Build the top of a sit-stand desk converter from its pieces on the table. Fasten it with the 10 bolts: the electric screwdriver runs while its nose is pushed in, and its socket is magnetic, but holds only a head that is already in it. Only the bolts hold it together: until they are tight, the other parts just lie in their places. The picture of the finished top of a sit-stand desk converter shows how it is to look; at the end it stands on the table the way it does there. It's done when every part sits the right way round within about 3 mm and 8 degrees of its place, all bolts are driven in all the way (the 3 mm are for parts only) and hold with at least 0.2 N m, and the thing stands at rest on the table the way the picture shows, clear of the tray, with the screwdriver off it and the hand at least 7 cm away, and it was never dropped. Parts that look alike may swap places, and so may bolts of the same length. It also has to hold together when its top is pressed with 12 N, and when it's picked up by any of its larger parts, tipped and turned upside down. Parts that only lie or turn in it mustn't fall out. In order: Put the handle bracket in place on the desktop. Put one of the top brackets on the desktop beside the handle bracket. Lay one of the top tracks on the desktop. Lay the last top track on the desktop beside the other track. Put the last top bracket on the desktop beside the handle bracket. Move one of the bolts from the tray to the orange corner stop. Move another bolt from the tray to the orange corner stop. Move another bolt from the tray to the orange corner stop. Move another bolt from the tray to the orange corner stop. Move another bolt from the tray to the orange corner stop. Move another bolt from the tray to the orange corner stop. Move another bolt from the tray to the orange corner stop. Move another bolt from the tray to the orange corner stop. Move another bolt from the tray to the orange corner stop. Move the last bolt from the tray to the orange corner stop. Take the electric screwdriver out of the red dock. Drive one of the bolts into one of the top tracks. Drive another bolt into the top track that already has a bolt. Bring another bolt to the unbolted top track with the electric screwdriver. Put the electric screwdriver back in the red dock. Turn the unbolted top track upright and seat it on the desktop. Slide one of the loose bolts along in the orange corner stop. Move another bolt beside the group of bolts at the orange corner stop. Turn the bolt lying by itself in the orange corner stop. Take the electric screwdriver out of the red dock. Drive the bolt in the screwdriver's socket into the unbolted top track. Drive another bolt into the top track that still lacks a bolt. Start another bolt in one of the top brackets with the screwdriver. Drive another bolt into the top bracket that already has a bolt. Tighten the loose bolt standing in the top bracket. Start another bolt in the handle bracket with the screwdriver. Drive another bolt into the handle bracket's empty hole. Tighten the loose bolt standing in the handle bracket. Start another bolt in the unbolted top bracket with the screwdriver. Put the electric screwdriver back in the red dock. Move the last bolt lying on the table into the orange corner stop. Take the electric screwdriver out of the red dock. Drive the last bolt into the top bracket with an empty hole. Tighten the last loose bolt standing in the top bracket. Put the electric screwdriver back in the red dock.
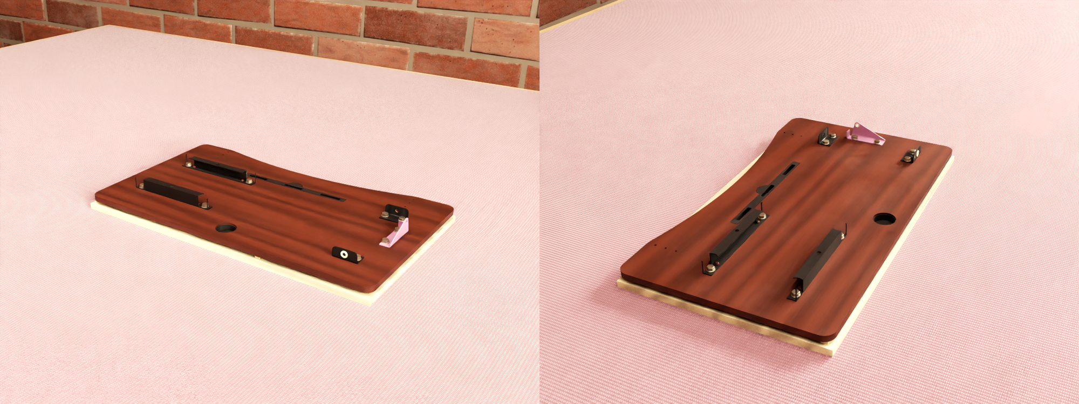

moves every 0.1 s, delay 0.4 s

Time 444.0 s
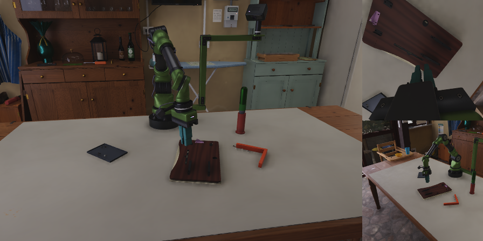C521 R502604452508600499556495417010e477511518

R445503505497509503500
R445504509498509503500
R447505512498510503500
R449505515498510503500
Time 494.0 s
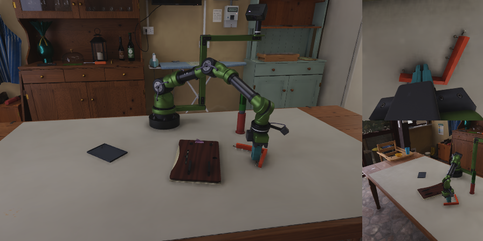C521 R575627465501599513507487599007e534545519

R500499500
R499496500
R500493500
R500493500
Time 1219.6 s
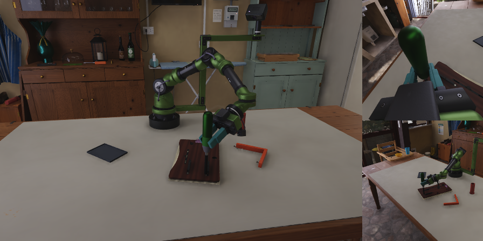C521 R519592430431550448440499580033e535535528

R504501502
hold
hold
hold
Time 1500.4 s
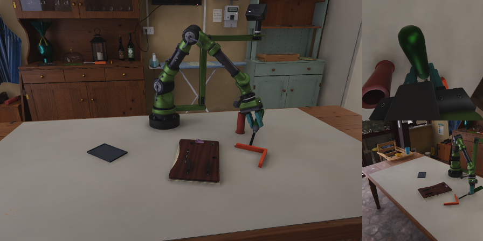C521 R591614515533592478568461438033e513511535

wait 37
R499500498
hold
R498500498
R498499497
R498499497
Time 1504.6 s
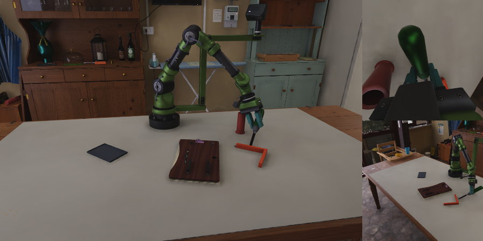C521 R591614515533592478568460439033e513511535

R499499498
R499499498
R500499498
R500499498
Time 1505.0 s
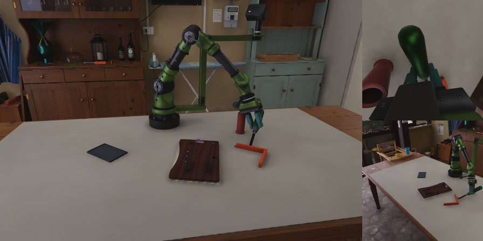C521 R590614513533592478568460439033e513511535

R500498499
R499498499
R499498499
R500498498
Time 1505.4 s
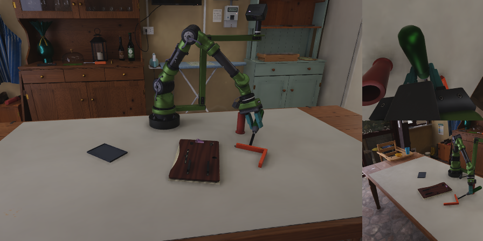C521 R590614513533592478568461438033e512511535

R500498498
R499498499
hold
hold
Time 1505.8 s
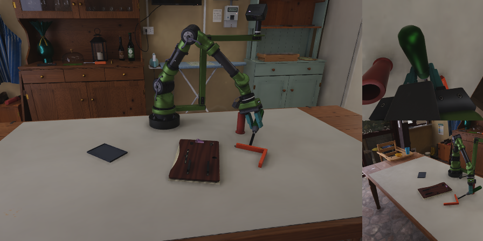C521 R590614513534592479568461438033e512511534

R501500502
R502501504
R503500505
R502499504
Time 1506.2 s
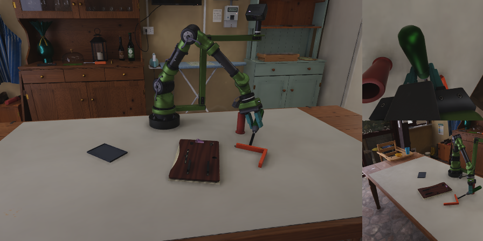C521 R590613512533592478568460438033e511510534

R501499502
hold
hold
hold
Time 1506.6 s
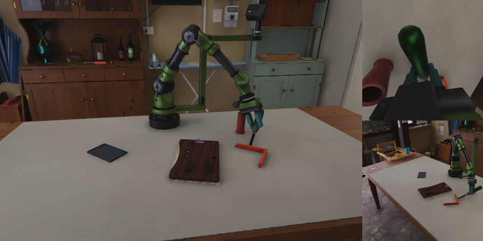C521 R590614514533592478568460439033e512511535

Re501499505
hold
hold
R500499500
hold
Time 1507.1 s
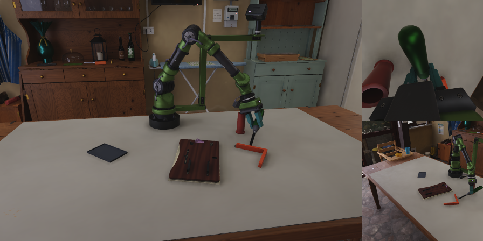C521 R591614514533592478568460438033e513511535

hold
hold
hold
hold
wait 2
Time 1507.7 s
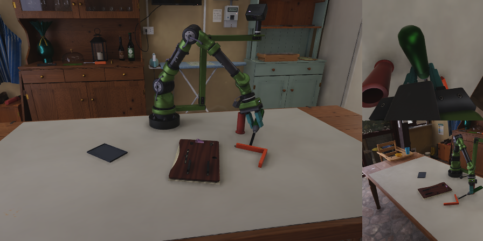C521 R591614514533592478568460438033e513510536

hold
hold
hold
hold
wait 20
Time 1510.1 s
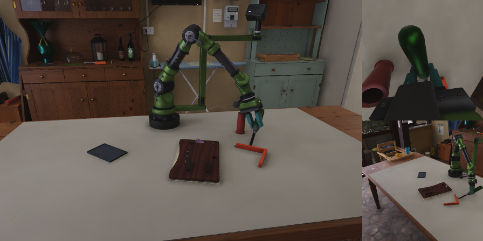C521 R591614514533592478568460438033e513510536

hold
hold
hold
hold
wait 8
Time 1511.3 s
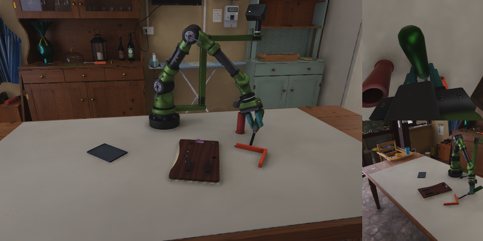C521 R591614514533592478568460438033e513510536

hold
hold
hold
hold
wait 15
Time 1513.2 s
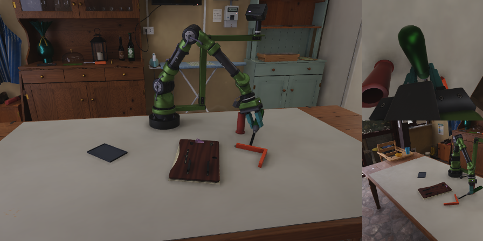C521 R591614514533592478568460438033e513510536

hold
hold
hold
hold
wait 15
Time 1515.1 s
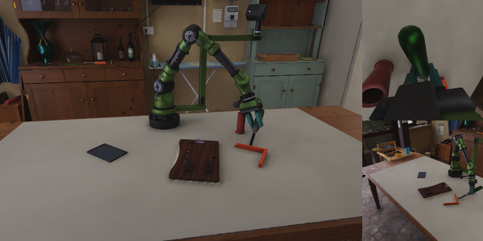C521 R591614514533592478568460438033e513510536

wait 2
R500496501
R500491502
R498485501500501500500
R494480499501502500500
R485476496502504501500
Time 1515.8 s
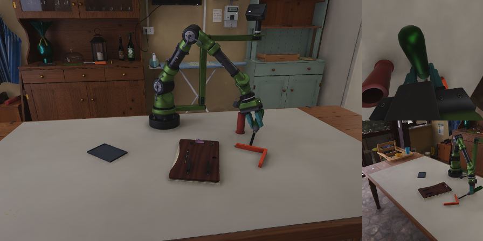C521 R591614514533592478568460438033e513510536

R473475491503508503500
R464476489506510503500
R458478488508512502500
R455480487510512500500
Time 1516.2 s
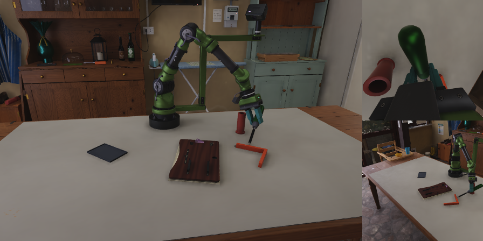C521 R590608514533592478567461437033e509508538

R454481487512512498500
R457482488513511495500
R461483490513510493500
R465485491512509491500
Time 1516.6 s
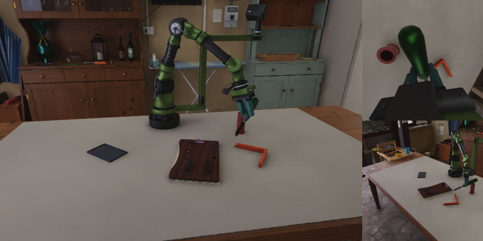C521 R575597510527594481558468425033e497502542

R469487492512508489500
R473489493511507487500
R475490493510506486500
R478492493509506485500
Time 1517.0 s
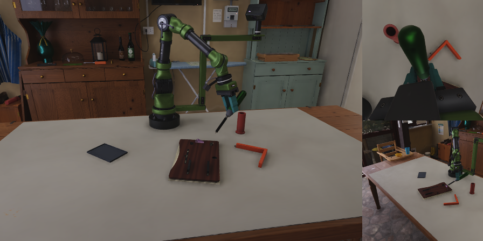C521 R556590505531595493543480412033e485498552

R480493492508506485500
R481495492508505485500
R482497494508505484500
R484500495507505484500
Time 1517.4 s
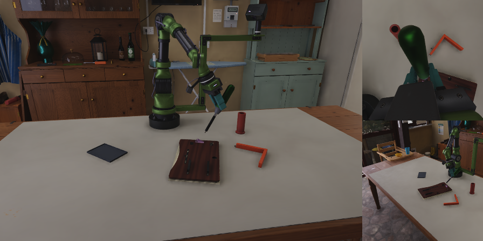C521 R543585502549587504530488405033e482497559

R485502494506504485500
R487505495505504486500
R489507495504504488500
R492509497503503491500
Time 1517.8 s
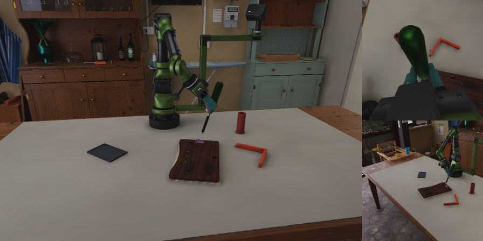C521 R534583499569572509519494402033e480497556

R496510498502502494500
R498508500
hold
hold
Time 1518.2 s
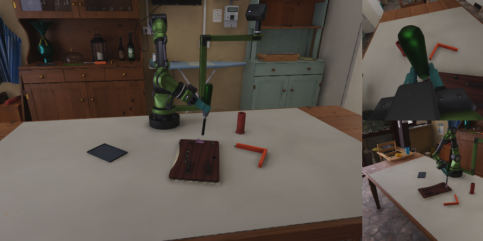C521 R529585497583555509512498401033e476499546

R500500500
hold
hold
hold
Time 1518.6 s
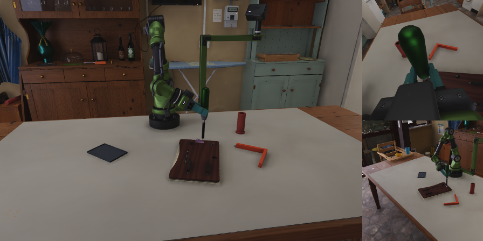C521 R527588497586550508510499401033e474500542

hold
R500499500500500499500
hold
hold
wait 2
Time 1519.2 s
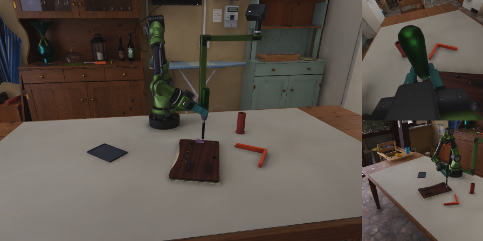C521 R527589497586551508510499401033e474500542

hold
hold
hold
hold
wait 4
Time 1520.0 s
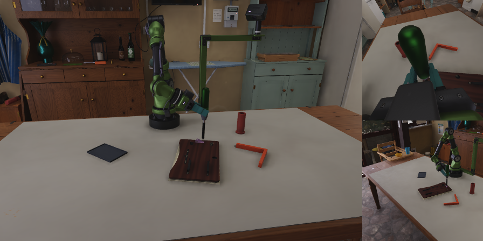C521 R527589497586550508510499401033e473500541

hold
R499502500
R499505500
R499506500
R500505501
R500503501
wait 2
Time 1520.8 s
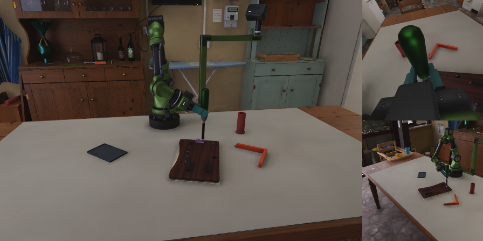C521 R527590497586550508510499401033e473500540

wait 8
R500500500
R500502500
hold
hold
R500501501
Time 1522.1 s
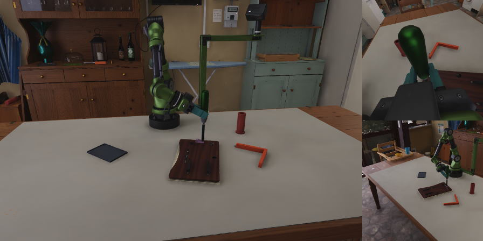C521 R527591497586550508510499401033e473501539

hold
hold
R500502501
hold
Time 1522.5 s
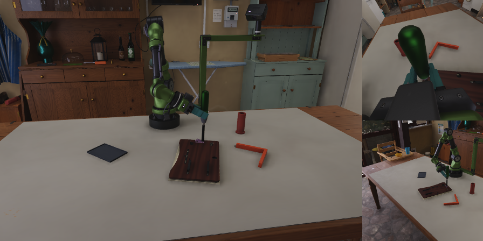C521 R527592497586550508510499401033e473501538

hold
hold
hold
hold
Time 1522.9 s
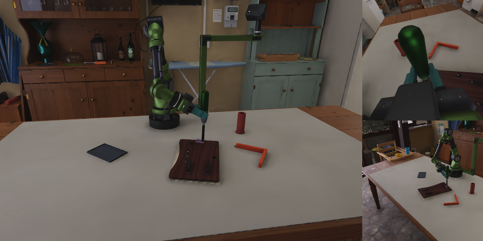C521 R527592497586550508510499401033e473501538

hold
hold
hold
hold
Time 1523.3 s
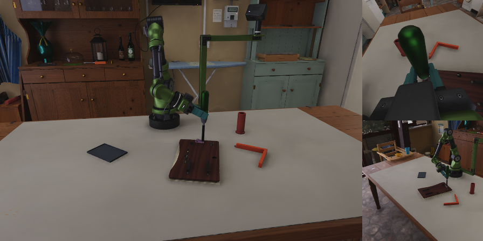C521 R527592497586550508510499401033e472501538

hold
hold
hold
R500501501
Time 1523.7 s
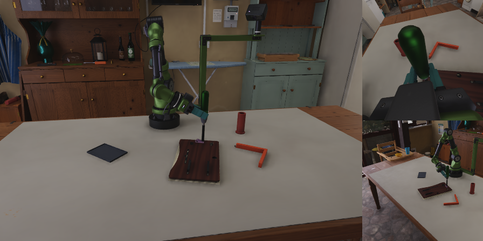C521 R527592497586550508510499401033e472501538

R499499500
R499497500
hold
hold
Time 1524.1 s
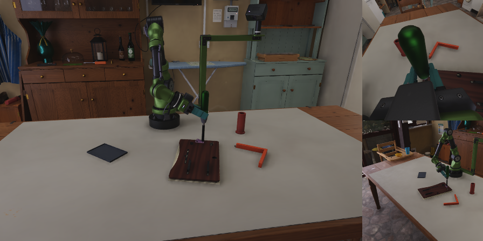C521 R527592497586550508510499401033e472501538

hold
hold
hold
hold
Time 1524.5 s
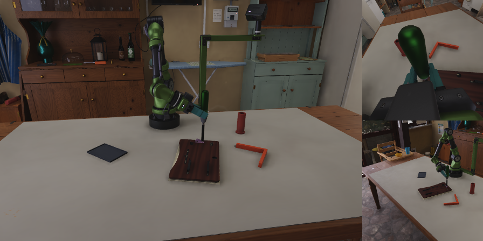C521 R527591497586550508510499401033e473501539

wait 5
R501501499
R501502499
R500501500
hold
R500501501
hold
hold
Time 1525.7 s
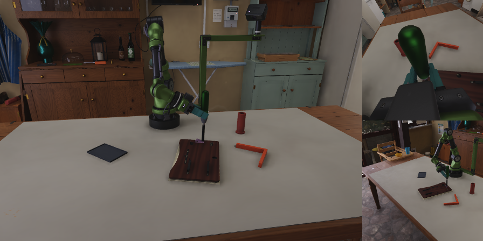C521 R527592497586550508510499401033e473501538

R500502501
hold
hold
hold
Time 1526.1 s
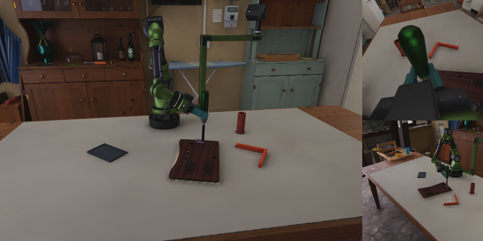C521 R527592497586550508510499401033e473501538

hold
hold
hold
hold
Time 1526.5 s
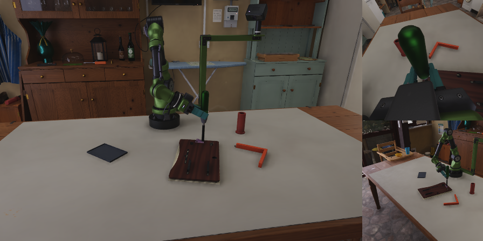C521 R527592497586550508510499401033e472501538

hold
hold
hold
hold
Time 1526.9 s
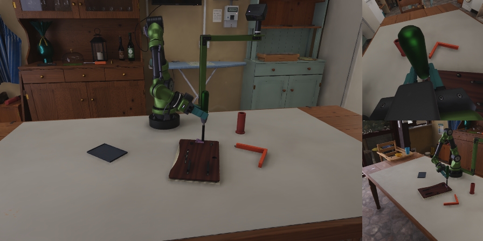C521 R527592497586550508510499401033e472501538

hold
R500500501
R500497501
R500496501
R500494499
R500493499
R500494499
R500496499
hold
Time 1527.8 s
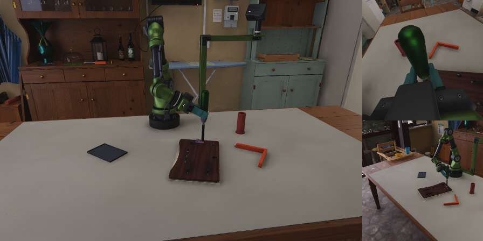C521 R527591497586550508510499401033e473501539

hold
hold
hold
hold
